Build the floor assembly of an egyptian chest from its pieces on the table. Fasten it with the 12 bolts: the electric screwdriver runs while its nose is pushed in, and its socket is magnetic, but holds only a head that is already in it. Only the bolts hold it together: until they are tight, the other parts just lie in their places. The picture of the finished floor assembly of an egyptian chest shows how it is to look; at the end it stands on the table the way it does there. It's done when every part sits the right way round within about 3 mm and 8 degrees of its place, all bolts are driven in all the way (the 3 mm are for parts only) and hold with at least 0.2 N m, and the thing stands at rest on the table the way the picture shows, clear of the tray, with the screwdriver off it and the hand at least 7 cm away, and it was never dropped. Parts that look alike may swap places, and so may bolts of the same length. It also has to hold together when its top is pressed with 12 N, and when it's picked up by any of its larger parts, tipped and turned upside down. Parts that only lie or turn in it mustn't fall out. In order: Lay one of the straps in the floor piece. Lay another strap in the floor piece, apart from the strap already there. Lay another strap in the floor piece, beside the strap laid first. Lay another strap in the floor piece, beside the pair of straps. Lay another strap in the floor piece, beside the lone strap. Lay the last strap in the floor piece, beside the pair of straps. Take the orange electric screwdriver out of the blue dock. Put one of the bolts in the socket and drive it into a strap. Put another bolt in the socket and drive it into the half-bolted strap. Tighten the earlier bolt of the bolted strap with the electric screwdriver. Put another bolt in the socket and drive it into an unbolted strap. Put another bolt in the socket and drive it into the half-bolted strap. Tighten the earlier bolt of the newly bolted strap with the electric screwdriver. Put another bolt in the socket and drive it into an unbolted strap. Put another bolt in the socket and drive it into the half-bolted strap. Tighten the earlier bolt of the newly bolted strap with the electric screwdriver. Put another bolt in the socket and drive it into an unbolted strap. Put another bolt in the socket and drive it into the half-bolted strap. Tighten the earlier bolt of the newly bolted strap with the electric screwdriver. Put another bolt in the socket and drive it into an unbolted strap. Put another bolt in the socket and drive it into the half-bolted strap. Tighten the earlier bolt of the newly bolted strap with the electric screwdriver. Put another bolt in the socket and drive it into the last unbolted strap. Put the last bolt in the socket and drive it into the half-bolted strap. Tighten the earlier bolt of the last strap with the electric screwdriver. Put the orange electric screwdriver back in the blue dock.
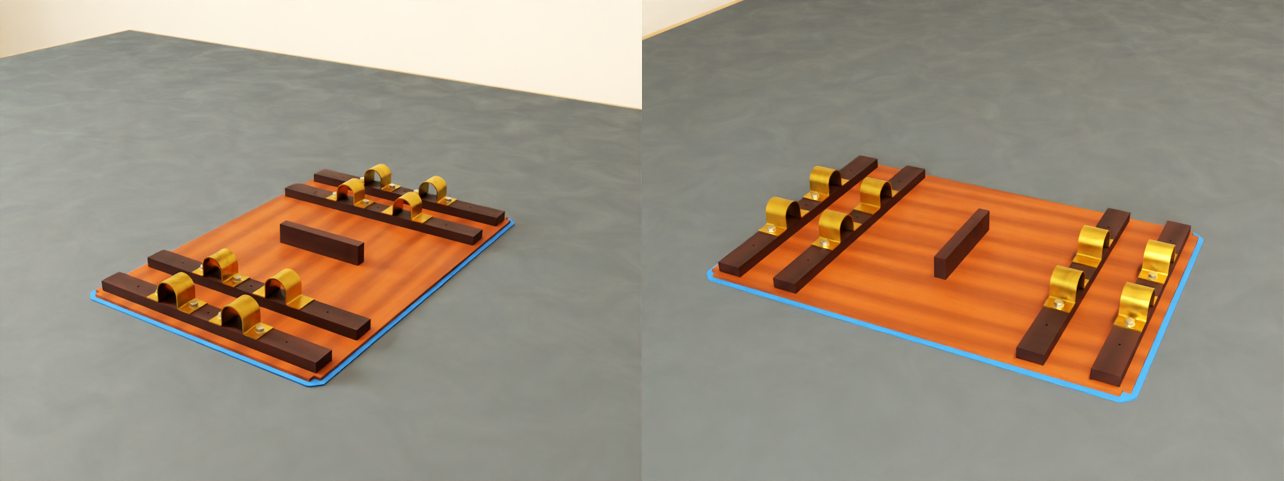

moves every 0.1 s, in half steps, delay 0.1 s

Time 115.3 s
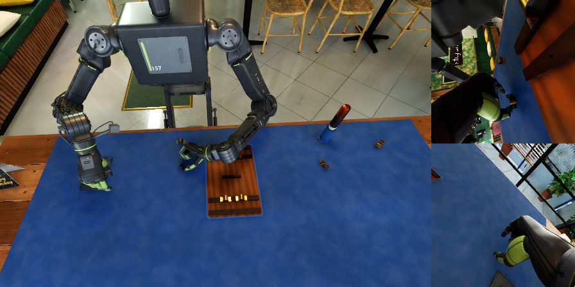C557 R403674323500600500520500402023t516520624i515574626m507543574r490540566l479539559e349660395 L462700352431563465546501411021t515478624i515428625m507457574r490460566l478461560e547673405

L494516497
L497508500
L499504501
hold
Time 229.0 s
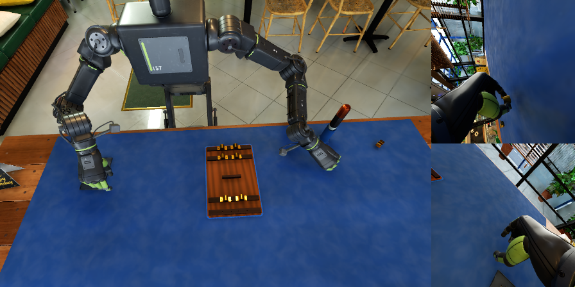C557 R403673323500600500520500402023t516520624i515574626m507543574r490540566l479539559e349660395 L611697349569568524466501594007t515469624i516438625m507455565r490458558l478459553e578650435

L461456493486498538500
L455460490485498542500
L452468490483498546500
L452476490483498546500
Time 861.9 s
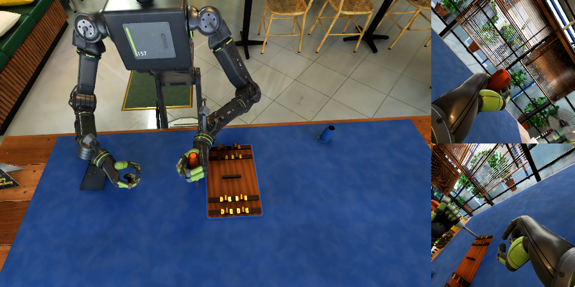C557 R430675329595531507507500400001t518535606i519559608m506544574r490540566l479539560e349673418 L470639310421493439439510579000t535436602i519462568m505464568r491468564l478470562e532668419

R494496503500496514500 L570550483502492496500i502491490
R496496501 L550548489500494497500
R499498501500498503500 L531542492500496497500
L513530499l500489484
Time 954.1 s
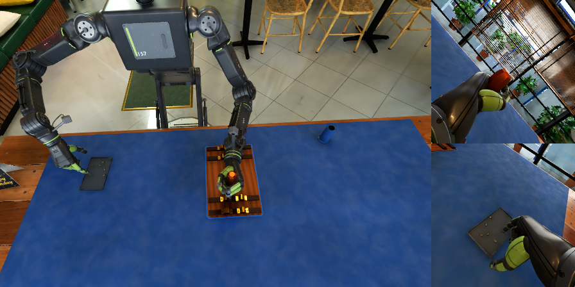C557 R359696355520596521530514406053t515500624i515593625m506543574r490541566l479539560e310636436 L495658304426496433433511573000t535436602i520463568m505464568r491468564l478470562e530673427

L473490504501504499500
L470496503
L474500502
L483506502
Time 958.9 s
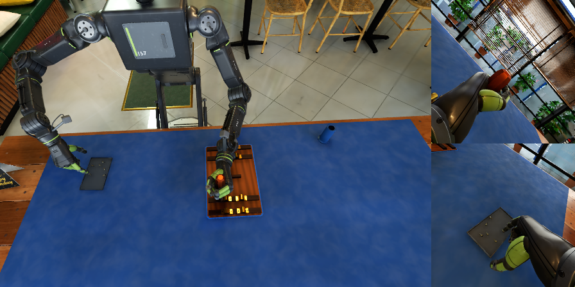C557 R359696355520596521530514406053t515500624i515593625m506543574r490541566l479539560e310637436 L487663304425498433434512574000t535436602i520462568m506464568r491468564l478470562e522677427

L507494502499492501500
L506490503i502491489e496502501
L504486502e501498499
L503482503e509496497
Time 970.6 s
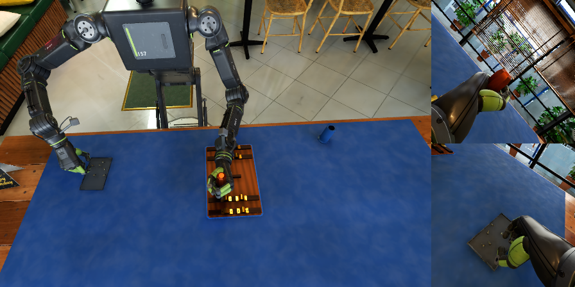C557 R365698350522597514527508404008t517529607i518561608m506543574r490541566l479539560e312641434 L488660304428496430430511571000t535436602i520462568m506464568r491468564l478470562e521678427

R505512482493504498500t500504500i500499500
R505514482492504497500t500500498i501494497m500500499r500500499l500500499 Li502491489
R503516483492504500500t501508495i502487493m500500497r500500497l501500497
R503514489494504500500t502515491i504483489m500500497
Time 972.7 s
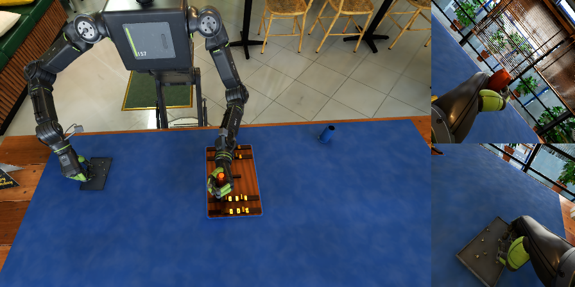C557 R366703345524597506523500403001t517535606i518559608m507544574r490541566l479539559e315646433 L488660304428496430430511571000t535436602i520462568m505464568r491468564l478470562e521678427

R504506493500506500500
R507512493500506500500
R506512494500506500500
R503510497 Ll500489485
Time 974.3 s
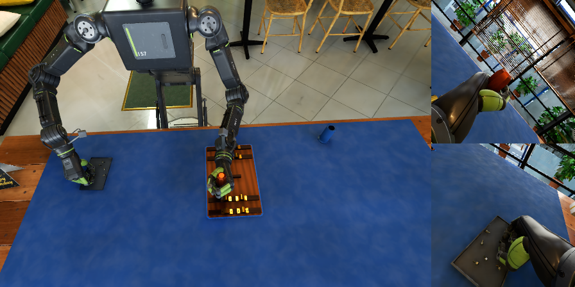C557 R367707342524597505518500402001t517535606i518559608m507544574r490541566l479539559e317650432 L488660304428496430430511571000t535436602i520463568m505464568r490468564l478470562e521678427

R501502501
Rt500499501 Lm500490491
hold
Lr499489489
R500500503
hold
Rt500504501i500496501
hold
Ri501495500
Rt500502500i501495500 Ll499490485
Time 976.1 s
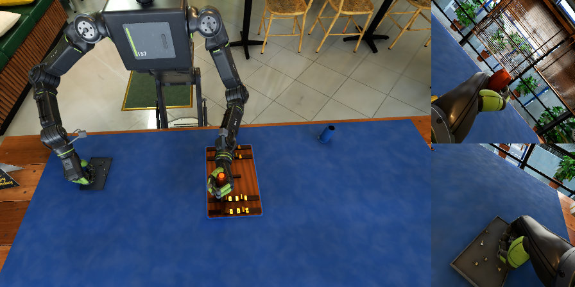C557 R367707342524597505518500402000t518539606i519552608m507544572r491541564l479540558e317650432 L488660304428496430430511571000t535436602i520462568m506464568r491468564l478470562e521678427

Rr500500499
hold
hold
Re507514504
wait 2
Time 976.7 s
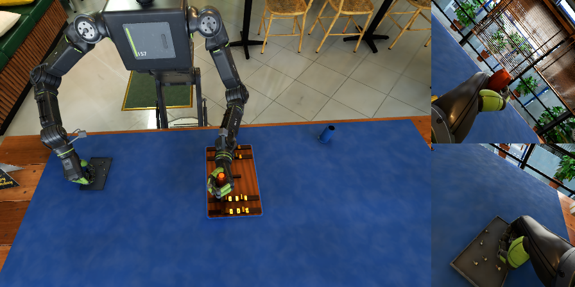C557 R367707342524597505518500402000t518539606i519552608m507544571r490541563l479540557e318651432 L488660304428496430430511571000t535436602i520462568m506464568r491468564l478470562e521678427

hold
Ll500489485
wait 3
R501498504 Lr499489489
R501496504
hold
R501494501
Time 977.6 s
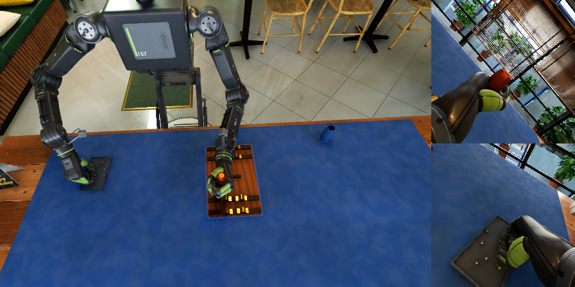C557 R367707342524597505518500402000t518539606i519552608m507544571r490541563l479540557e318651432 L488660304428496430430511571000t535436602i520462568m506464568r491468564l478470562e521678427

hold
R501494501
hold
hold
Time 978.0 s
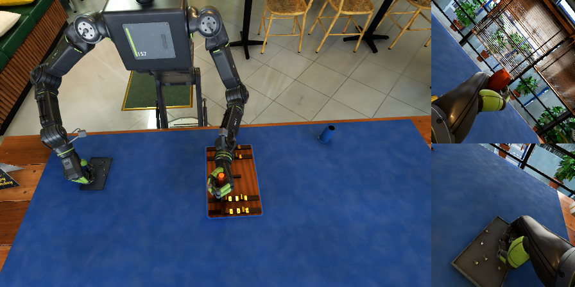C557 R367706342524597505518500402000t518539606i519552608m507544571r490541563l479540557e318651432 L488660304428496430430511571000t535436602i520462568m506464568r491468564l478470562e521678427

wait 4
R501496501t500503498i500498498m500500499r500500499l500500499
R501492501t500504498i500497498m500500497r500501498l500501498
R501486501t500505498i501496498r500500497l501501498
R500480503m500500497r500500497l501501498
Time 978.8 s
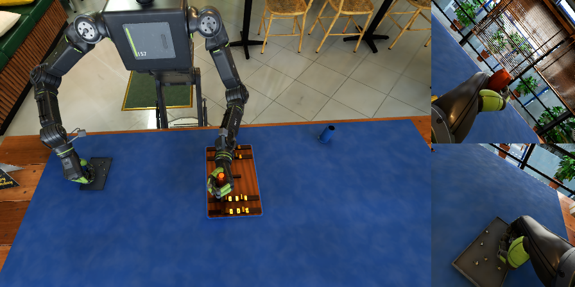C557 R367705342524597505518500402000t518539606i519552608m507544569r490541561l478540555e318651432 L488660304428496430430511571000t535436602i520462568m506464568r491468564l478470562e521678427

R500478503m500500497r500500497l500501498
R500482500m500500497l500500498
R500488500m500500497r499501498l500500498
Rm500501498 Lm499490490
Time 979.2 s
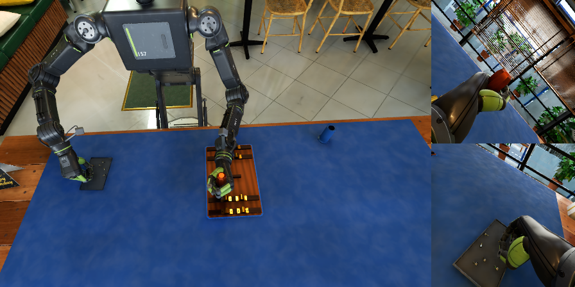C557 R367702342524597505518500402000t518539606i519552608m507544565r490541558l479541553e317650432 L488660304428496430430511571000t535436602i520462568m506464568r491468564l478470562e521678427

Rr500501499
Rr500501499 Ll499490485
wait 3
Rt501504498
hold
hold
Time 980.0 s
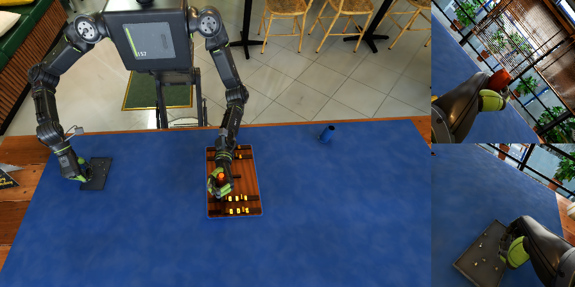C557 R367702342524597505518500402000t518539606i519552608m507545563r490542557l478541552e317649432 L488660304428496430430511571000t535436602i520462568m505464568r491468564l478470562e521678427

Lm500490490
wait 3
R504496502 Li501491489
R513492499500502494500 L501490501
R526486498502502487500 L500482503
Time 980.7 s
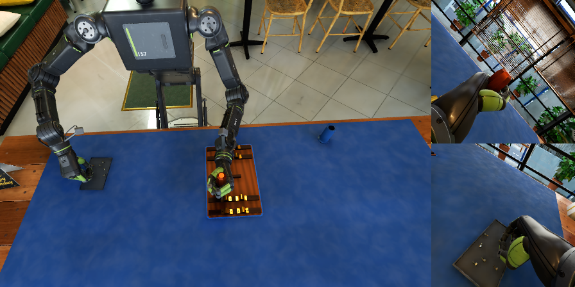C557 R367702342524597505518500402000t518539606i519552608m507545563r490542557l478541552e317649432 L488660304428496430430511571000t535436602i520463568m505464568r491468564l478470562e521678427

R541480494503504475500 L496470504
R560474490505506465500 L490458507
R574470488505508456500 L481442509500500500500l500489485
R582466485505508451500 L470432512
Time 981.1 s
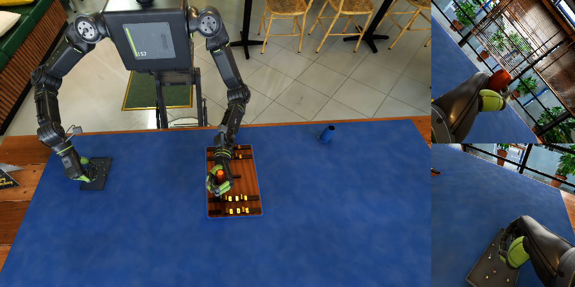C557 R379697340545589506514500401000t518539606i519552608m507545563r490542557l478541552e321654430 L486653305429496430430511571000t535436602i520463568m505464568r491468564l478470562e524676426

R587468484507508449500 L460426513500500500500
R590468484506508448500 L449424516499502501500e501484472
R590468484504510446500 L443420518
R591468485503510448500 L442420520501502501500m500490491
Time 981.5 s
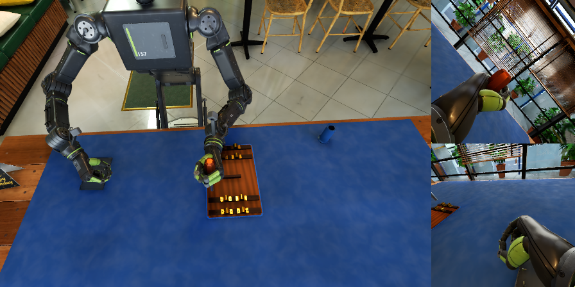C557 R399689336575565506508500400000t518539606i519552608m507545563r490542557l478541552e330663427 L477638307428494431431511571000t535436602i520463568m505464568r491468564l478470562e523674420

R592468487503510448500 L440422521501502501500e483486459
R591468485501508446500 L437426521499504501500
R594472485499508446500 L433428522499504501500e464486457
R592474487498510449500 L430434522e457486455
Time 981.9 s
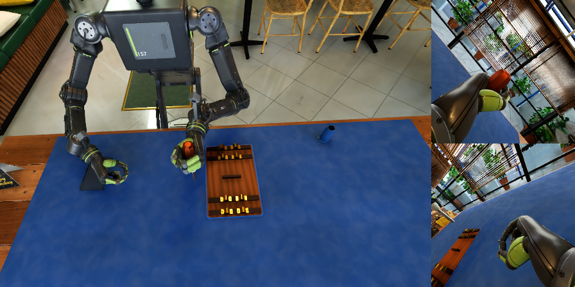C557 R417682333594535503502501400000t518539606i519552608m507545563r490542557l478541552e341672426 L465624311427493432431510572000t535436602i520463568m505464568r491468564l478470562e519672414

R582474488501510455500 L427438522500502503500i501490490e447486456
R568480490500508462500 L424442522e446484458
R550484494499504473500 L419448525500502503500e462470454
R531490498499502484500 L419458525500502503500m500490490e477462453
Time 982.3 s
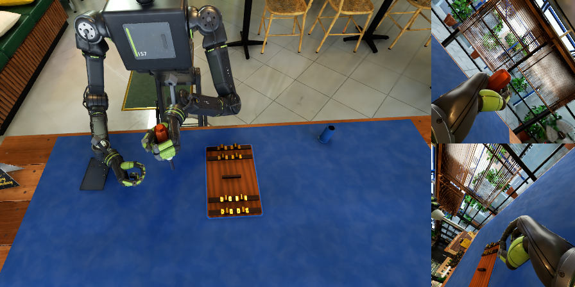C557 R435676329600502496496501400000t518539606i519552608m507545563r490542557l478541552e362682427 L449611315426491433432509573000t535436602i520462568m505464568r491468564l478470562e508669405

R514494500499502493500 L427468522499502501500e471472464
R504498502500502497500 L440476518500502500500
L459482515500502500500
L474488511
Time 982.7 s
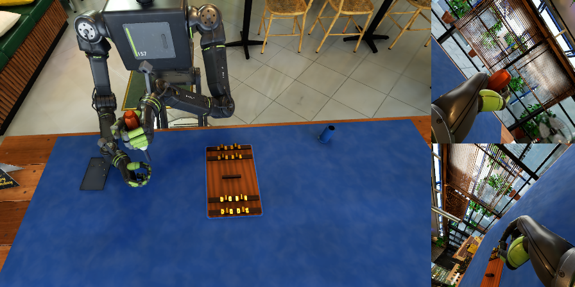C557 R439675329600494495495501400000t518539606i519552608m507545563r490542557l478541552e368683427 L434604320426489434433508574000t535436602i520462568m506464568r491468564l479470562e501664397

L489494505
hold
hold
hold
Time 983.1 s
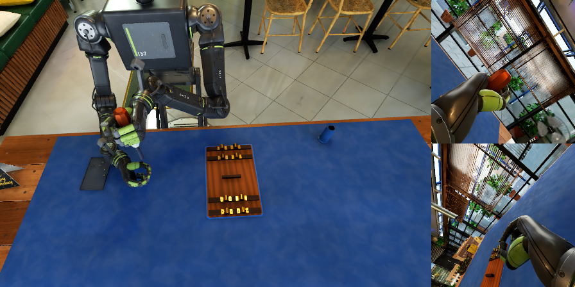C557 R439675329600494495495501400000t518539606i519552608m507545563r490542557l478541552e368683427 L430603321425489434433508574000t535436602i520462568m506464568r491468564l479470562e497663397

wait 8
Ll499490486
hold
L500496503
hold
hold
Ll499490485
hold
Li502491489
hold
hold
hold
Ll500490485
hold
hold
Li501490490
hold
hold
hold
L501504504
L501514504e507508507
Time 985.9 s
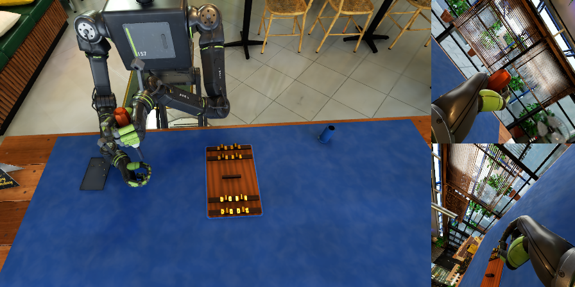C557 R439675329600494495495501400000t518539606i519552608m507545563r490542557l478541552e368683427 L430603321425489434434508574000t535436602i520462568m506464568r491468564l478470562e497664397

L501532504501498501500
L501546501e504526527
L500556503500498500500e505530531
L500560503499496501500e503530535
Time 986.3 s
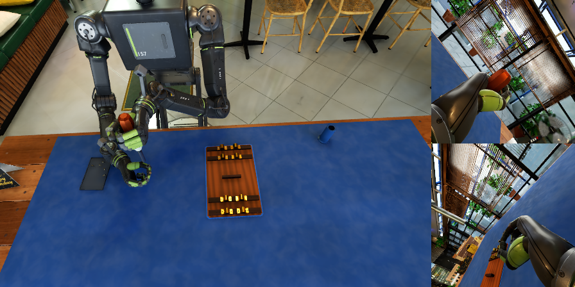C557 R439675329600494495495501400000t518539606i519552608m507545563r490542557l478541552e368683427 L430610321426488434433507574000t535436602i520462568m506464568r491468564l478470562e498667401

L500556503i501490490
L498546504501498501500m499490490
L497534503e501514518
L499524501
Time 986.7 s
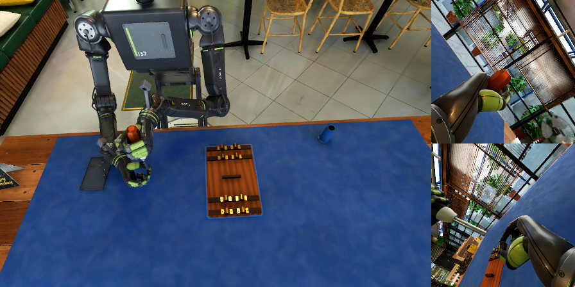C557 R439675329600494495495501400000t518539606i519552608m507545563r490542557l478541552e368683427 L430623321428487432431506572000t535436602i520462568m505464568r491468564l478470562e498674409

L499518501
L500510503
L500502503
Lm500490490
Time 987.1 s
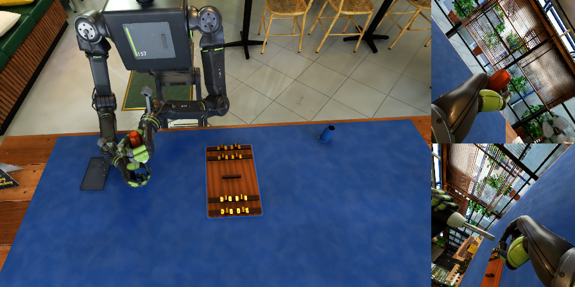C557 R439675329600494495495501400000t518539606i519552608m507545563r490542557l478541552e368683427 L429627321428487432431506572000t535436602i520462568m505464568r491468564l478470562e498675410

hold
hold
hold
hold
hold
Rt501505497
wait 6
Lr498489489
Lm500490490
hold
hold
hold
Li501491489
Lr499489489
hold
hold
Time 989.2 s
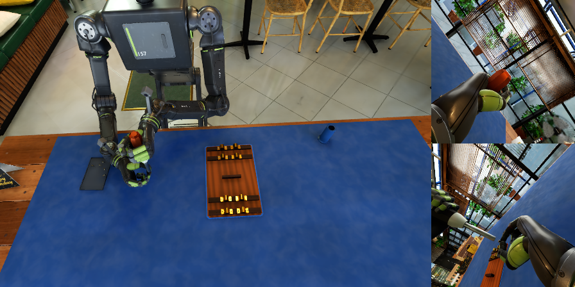C557 R439675329600494495495501400000t518539606i519552608m507545563r490542557l478541552e368683427 L429627321428487432431506572000t535436602i520463568m505464568r491468564l478470562e498675411

Ll500489484
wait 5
L501498501
hold
L501500501
L501502501
L501504501
L503502503500500500500
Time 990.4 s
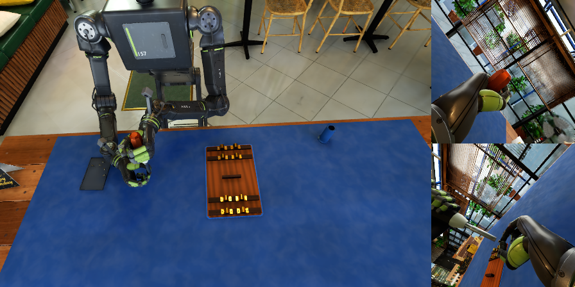C557 R439675329600494495495501400000t518539606i519552608m507545563r490542557l478541552e368683427 L430628321428487432431506572000t535436602i520463568m505464568r491468564l479470562e498675411

L503502503
Rt502504498 L501500501
Li500490490
L500498503
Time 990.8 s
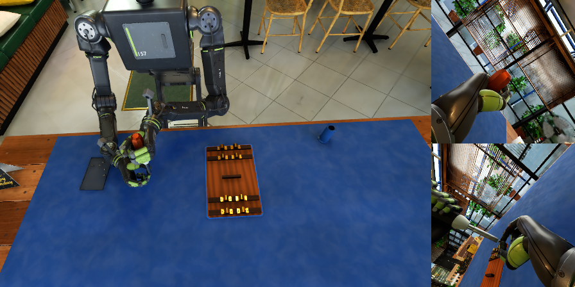C557 R439675329600494495495501400000t518539606i520551608m507545563r490542557l478541552e368683427 L430629320428486432431506572000t535436602i520463568m505464568r491468564l479470562e498676412

Ll500490485
Li501490490
Rt500505497
hold
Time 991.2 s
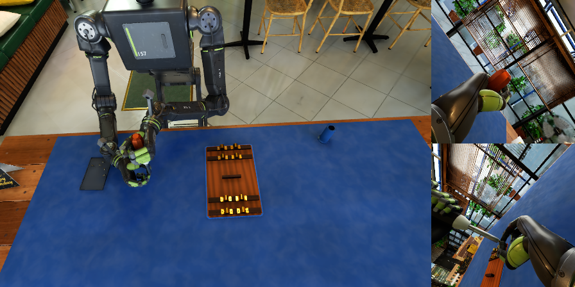C557 R439675329600494495495501400000t519539607i520551608m507545563r490542557l478541552e368683427 L430629321428486432431506572000t535436602i519462568m505464568r491468564l479470562e498676412

hold
Ll499490485
hold
Lr499489489
Li502490490
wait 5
L501498501l500489485
hold
L501500501
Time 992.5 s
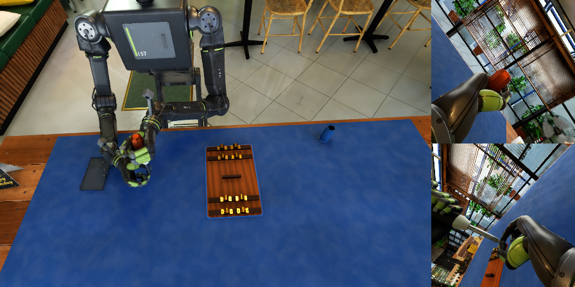C557 R439675329600494495495501400000t519539607i520551608m507545563r490542557l478541552e368683427 L430629321428486432431506572000t535436602i520462568m505464568r491468564l478470562e498676412

L500500503
L500498503500504500500
L498496504500506500500
L500496503499506499500m500490491
